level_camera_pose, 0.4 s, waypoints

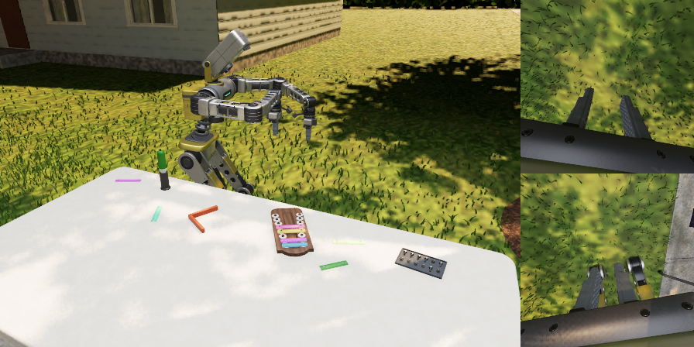R 71 700 1991, 1 100 -4, -28 -3 -96, 22. L 269 776 2112, -1 100 -3, 28 3 96, 40. Base. Camera 835, -1 43 90, 100 2 0
R518675748501600496472497404022 L567694778499600497528503596040 B500500500

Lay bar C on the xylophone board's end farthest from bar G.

R516675740500600497464497407022 L567694767499600497535503594040 B468501458
